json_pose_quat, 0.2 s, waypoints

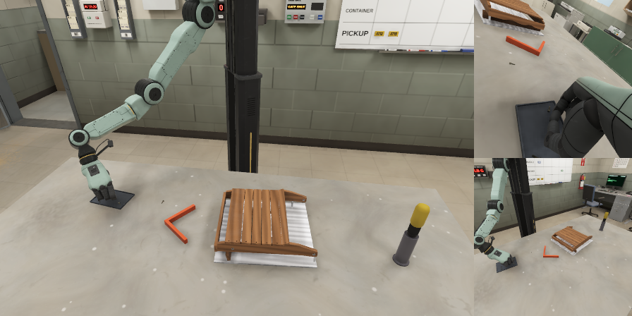R 577 359 19, -14 -3 -99, -18 98 0, 0, tips 23 47 128, 26 63 130, 8 53 78, -14 51 69. Base. Camera 409 1394 768, -28 -80 -53, -94 34 -1
{"arm": {"position": [0.577, 0.359, 0.019], "rotation": [0.072, 0.088, -0.994, 0.008], "gripper": 0.000, "thumb": [0.023, 0.047, 0.128], "index": [0.026, 0.063, 0.130], "middle": [0.008, 0.053, 0.078], "ring": [-0.014, 0.051, 0.069]}, "base": [0.000, 0.000, 0.000]}

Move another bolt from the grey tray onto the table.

{"arm": {"position": [0.569, 0.360, 0.019], "rotation": [0.072, 0.043, -0.997, 0.007], "thumb": [0.023, 0.049, 0.127], "index": [0.026, 0.060, 0.129], "ring": [-0.014, 0.050, 0.070]}}
